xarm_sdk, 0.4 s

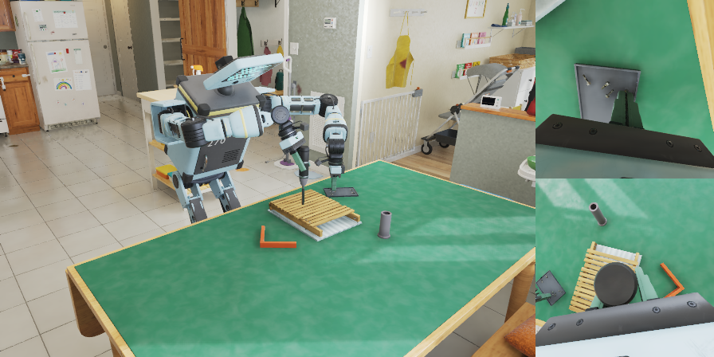R 654 -5 266, 46 22 -86, 42 -91 0, 36. L 468 369 15, 0 1 -100, -75 66 1, 2. Base. Camera 1716 -1017 804, -73 57 -37, 62 78 0
right.set_servo_cartesian([654.4, -5.1, 266.1, -179.8, -30.6, 24.9])
right.set_gripper_position(282)
left.set_servo_cartesian([467.6, 369.0, 15.1, 179.7, 0.2, -131.6])
left.set_gripper_position(14)
base.move(0.0, 0.0, 0.0)

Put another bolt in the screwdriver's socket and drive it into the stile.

right.set_servo_cartesian([654.0, -5.2, 267.4, -179.8, -30.7, 25.0])
right.set_gripper_position(204)
left.set_servo_cartesian([468.3, 368.1, 30.9, 180.0, 0.0, -131.6])
left.set_gripper_position(3)
base.move(-0.1, 0.1, 0.0)
